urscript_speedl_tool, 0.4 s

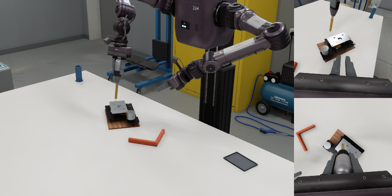R -143 596 1681, -10 97 -20, -81 4 58, 34. L 58 664 1637, -75 56 35, 41 -1 91, 12. Base. Camera 842, 0 40 92, 100 1 0

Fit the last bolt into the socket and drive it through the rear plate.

speedl(in_tool([0.006, 0.006, 0.065, -0.05, 0.05, -0.15]), a=5) # right
rq_move(255) # right
speedl(in_tool([-0.001, 0.000, -0.001, 0.00, 0.00, 0.00]), a=5) # left
rq_move(228) # left
set_base([0.000, 0.000, 0.000])
